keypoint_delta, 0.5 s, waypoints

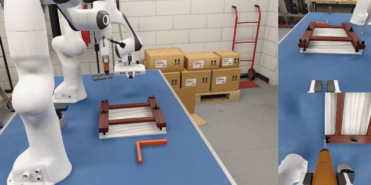R -185 319 1265, 1 100 1, 11 1 -99, 35. L -69 492 1467, 11 34 -93, -99 -2 -12, 8. Camera 618, -1 38 93, 100 3 0

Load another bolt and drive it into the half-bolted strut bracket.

R476539492503501463496500534 L496481597486565536506567540
